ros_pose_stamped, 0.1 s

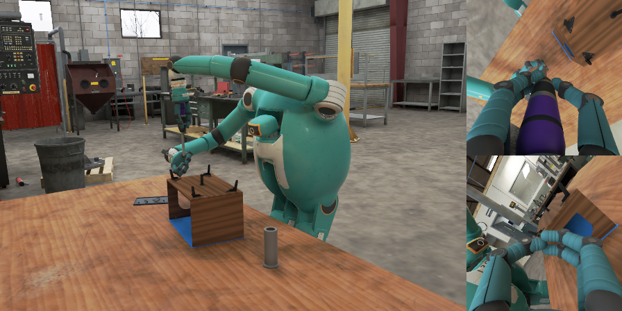R 399 -192 940, 17 99 0, 61 -10 -79, 0, tips 0 -4 128, 12 4 130, -12 4 130. L 400 -190 1107, -7 3 -100, 76 65 -3, 17, tips 0 19 144, 12 -9 145, -12 -21 145. Base. Camera 1099 1338 1319, -51 -84 -20, -85 52 -3
right_pose: {position: {x: 0.3991, y: -0.1921, z: 0.9398}, orientation: {x: -0.685, y: -0.171, z: -0.286, w: 0.647}}
right_gripper: {position: 0.0000}
right_thumb: {thumb_x: 0.0000, thumb_y: -0.0044, thumb_z: 0.1283}
right_index: {index_x: 0.0115, index_y: 0.0036, index_z: 0.1298}
right_middle: {middle_x: -0.0115, middle_y: 0.0035, middle_z: 0.1297}
left_pose: {position: {x: 0.3999, y: -0.1903, z: 1.1068}, orientation: {x: -0.421, y: -0.907, z: -0.001, w: 0.036}}
left_gripper: {position: 0.0171}
left_thumb: {thumb_x: 0.0000, thumb_y: 0.0194, thumb_z: 0.1444}
left_index: {index_x: 0.0115, index_y: -0.0090, index_z: 0.1455}
left_middle: {middle_x: -0.0115, middle_y: -0.0206, middle_z: 0.1454}
base: {forward: 0.0000, left: 0.0000, turn_left: 0.000}

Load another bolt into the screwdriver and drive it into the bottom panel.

right_pose: {position: {x: 0.3991, y: -0.1917, z: 0.9397}, orientation: {x: -0.686, y: -0.171, z: -0.286, w: 0.647}}
right_thumb: {thumb_x: 0.0000, thumb_y: -0.0015, thumb_z: 0.1265}
right_index: {index_x: 0.0115, index_y: 0.0009, index_z: 0.1279}
right_middle: {middle_x: -0.0115, middle_y: 0.0016, middle_z: 0.1284}
left_pose: {position: {x: 0.4012, y: -0.1975, z: 1.0938}, orientation: {x: -0.421, y: -0.907, z: 0.000, w: 0.032}}
left_gripper: {position: 0.0025}
left_thumb: {thumb_x: 0.0000, thumb_y: -0.0094, thumb_z: 0.1295}
left_index: {index_x: 0.0115, index_y: -0.0011, index_z: 0.1424}
left_middle: {middle_x: -0.0115, middle_y: 0.0125, middle_z: 0.1278}
base: {forward: -0.0001, left: 0.0001, turn_left: 0.000}
